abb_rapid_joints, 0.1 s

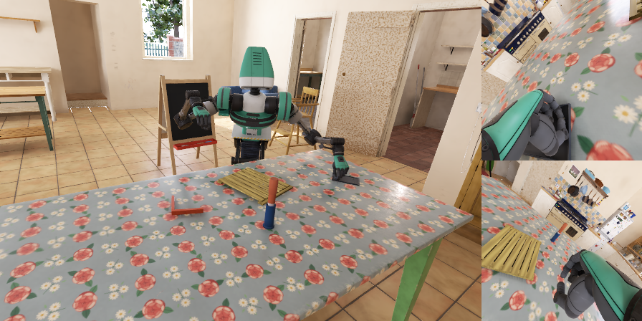R joints 53 54 -11 113 75 -79 -1, 552 -241 1009, 21 15 -97, 79 55 25, 1, tips 18 35 106, 18 59 108, 6 44 74, -10 40 66, -21 39 59. L joints 4 44 25 102 47 -70 -3, 486 506 758, 0 1 -100, -99 -13 0, 0, tips 18 -40 105, 19 -54 106, 7 -45 64, -10 -43 56, -22 -41 51. Torso joints 169. Base. Camera 1931 0 1424, -92 -3 -38, -6 100 6
T_ROB_R: MoveAbsJ [53.1,54.4,-10.9,113.1,75.2,-78.7,-1.0], vmax, fine, tool0;
T_ROB_R: g_MoveTo 1.5;
T_ROB_R: Set_thumb [17.8,34.9,106.2];
T_ROB_R: Set_index [18.2,59.1,108.2];
T_ROB_R: Set_middle [6.3,43.7,74.2];
T_ROB_R: Set_ring [-9.6,40.0,66.0];
T_ROB_R: Set_little [-21.0,38.9,59.4];
T_ROB_L: MoveAbsJ [4.3,43.7,25.2,101.6,47.1,-70.4,-2.8], vmax, fine, tool0;
T_ROB_L: g_MoveTo 0.0;
T_ROB_L: Set_thumb [17.9,-40.2,104.7];
T_ROB_L: Set_index [19.4,-53.6,106.3];
T_ROB_L: Set_middle [6.7,-45.1,63.7];
T_ROB_L: Set_ring [-9.9,-42.6,56.3];
T_ROB_L: Set_little [-22.1,-41.3,51.2];
Set_torso [168.9];
Set_base [0.0,0.0,0.0];

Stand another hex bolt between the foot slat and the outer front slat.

T_ROB_R: MoveAbsJ [53.1,54.3,-10.9,113.1,75.2,-78.8,-1.0], vmax, fine, tool0;
T_ROB_R: Set_thumb [17.7,34.2,106.3];
T_ROB_R: Set_index [18.2,59.0,108.1];
T_ROB_R: Set_middle [6.0,43.7,73.8];
T_ROB_R: Set_ring [-9.7,40.6,65.2];
T_ROB_R: Set_little [-20.8,38.9,59.4];
T_ROB_L: MoveAbsJ [4.3,43.7,25.2,101.5,47.0,-70.4,-2.8], vmax, fine, tool0;
T_ROB_L: Set_thumb [17.9,-43.8,103.0];
T_ROB_L: Set_index [20.1,-49.6,104.3];
T_ROB_L: Set_middle [6.7,-44.8,63.0];
T_ROB_L: Set_ring [-10.0,-43.0,55.6];
T_ROB_L: Set_little [-21.4,-41.2,51.8];
